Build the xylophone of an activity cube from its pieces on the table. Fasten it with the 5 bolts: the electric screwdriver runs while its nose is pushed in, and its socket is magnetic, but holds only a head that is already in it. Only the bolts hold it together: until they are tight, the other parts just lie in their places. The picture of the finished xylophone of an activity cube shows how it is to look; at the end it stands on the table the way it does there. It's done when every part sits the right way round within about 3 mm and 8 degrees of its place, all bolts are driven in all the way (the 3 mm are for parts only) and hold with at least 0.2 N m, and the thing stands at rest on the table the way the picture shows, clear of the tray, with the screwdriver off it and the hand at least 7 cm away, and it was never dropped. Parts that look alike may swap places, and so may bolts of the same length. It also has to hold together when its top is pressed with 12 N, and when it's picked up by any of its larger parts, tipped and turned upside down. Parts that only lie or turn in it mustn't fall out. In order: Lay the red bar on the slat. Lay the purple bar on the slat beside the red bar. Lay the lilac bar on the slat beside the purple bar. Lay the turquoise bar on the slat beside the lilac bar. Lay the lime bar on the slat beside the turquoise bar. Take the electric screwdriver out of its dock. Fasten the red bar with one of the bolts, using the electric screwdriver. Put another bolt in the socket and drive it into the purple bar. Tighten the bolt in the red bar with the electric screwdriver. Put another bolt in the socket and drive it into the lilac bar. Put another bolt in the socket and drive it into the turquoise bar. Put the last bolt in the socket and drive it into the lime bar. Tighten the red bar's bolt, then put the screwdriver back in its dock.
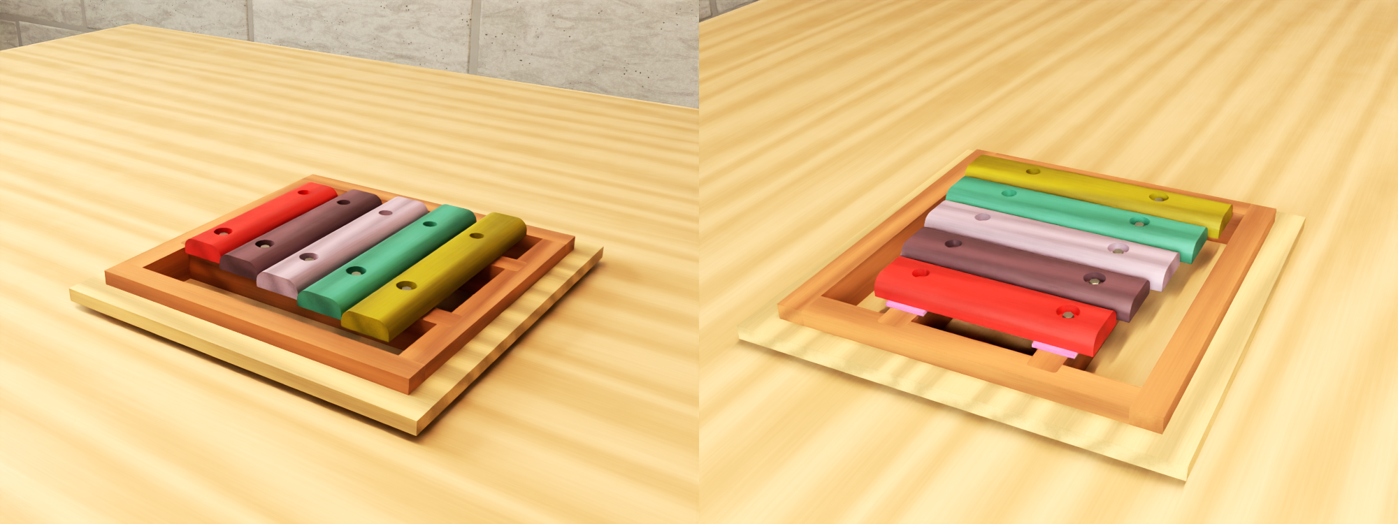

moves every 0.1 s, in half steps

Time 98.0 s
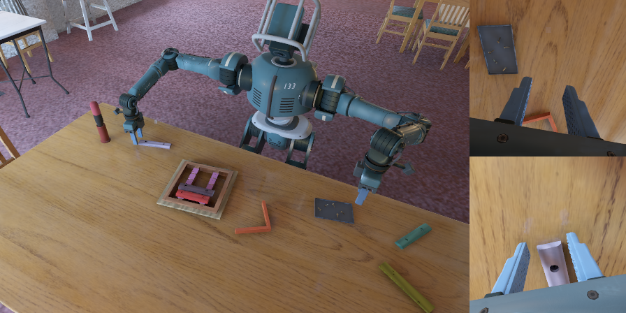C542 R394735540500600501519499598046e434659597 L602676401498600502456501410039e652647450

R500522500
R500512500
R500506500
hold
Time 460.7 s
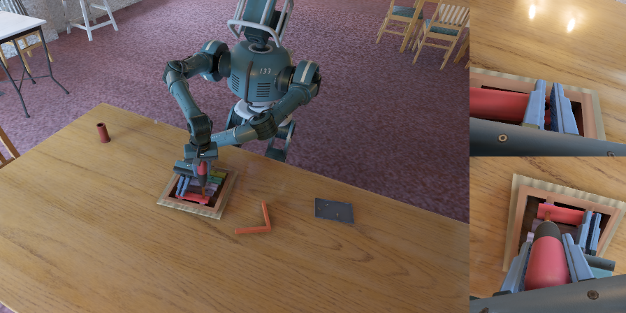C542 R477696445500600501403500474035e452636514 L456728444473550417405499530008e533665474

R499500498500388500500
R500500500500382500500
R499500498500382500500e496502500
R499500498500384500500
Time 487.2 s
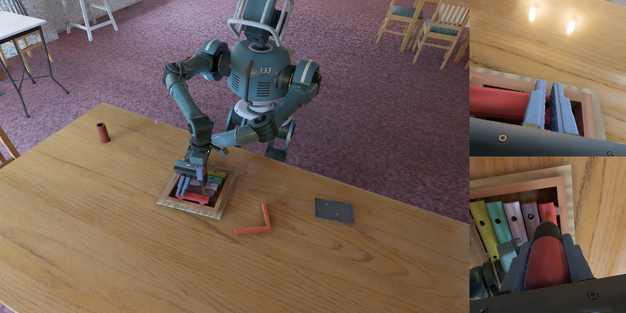C542 R477697444499600500480500402035e451638514 L456727445474548417404499530008e534668474

L497508499
hold
L500506500
L500506500
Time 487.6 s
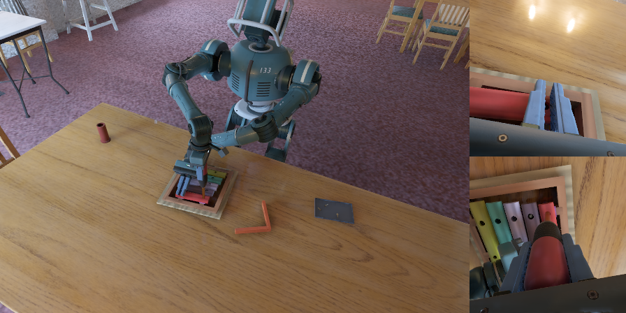C542 R477697444500600500480500402035e451638514 L456728444473550417405499530008e534667474

hold
hold
hold
hold
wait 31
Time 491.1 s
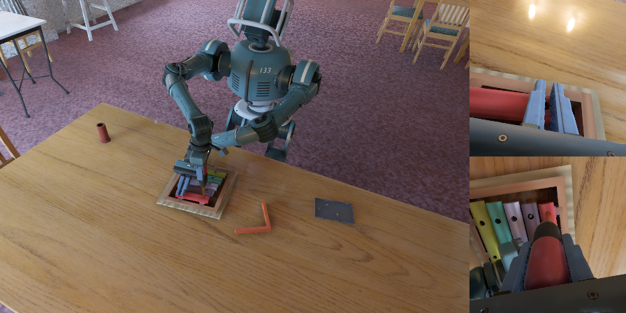C542 R477697444500600500480500402035e451638514 L456728444473550417405499530008e535667474

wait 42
R499508498
R497504499
R497500499
R499498498
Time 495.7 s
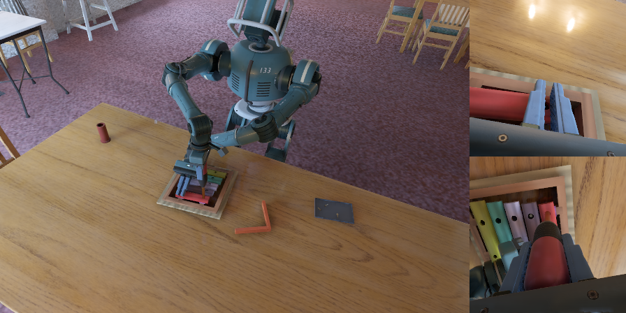C542 R477696444500600500480500402035e451637514 L456728444473550417405499530008e535667474

R499496498
R499494498
R499488498
R500480500
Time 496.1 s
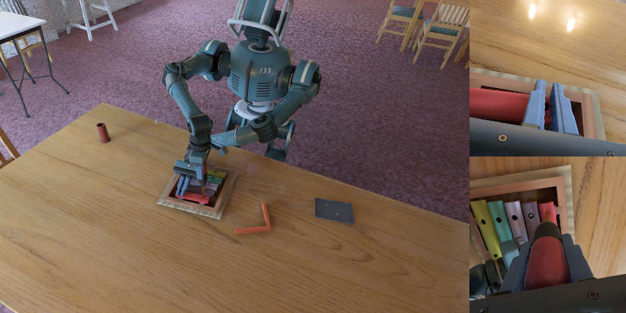C542 R477695444500600501480501402035e451637514 L456728444473550418405499530008e535667474

R500470500 L501502502
R501462502 L501496502
R500458500 L502486508
R500460500 L506478517
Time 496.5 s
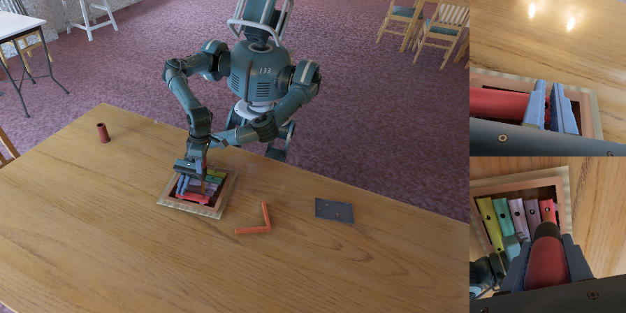C542 R477688444500600501480500402035e451634514 L456727445473550418405499530008e535667474

R500470500 L513474525
R500480500 L520472530503500501500
R500488500 L529472530505498502500
R502492499 L539476525508498503500
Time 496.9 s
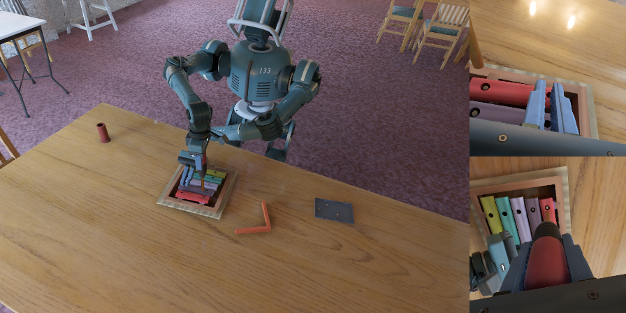C542 R477683444500600501480500402035e452632514 L460721451473552419405498530008e537663471

L549484518511498504500
L561488510516498505500
L572494506524496508500e571480458
L584496503531494509500
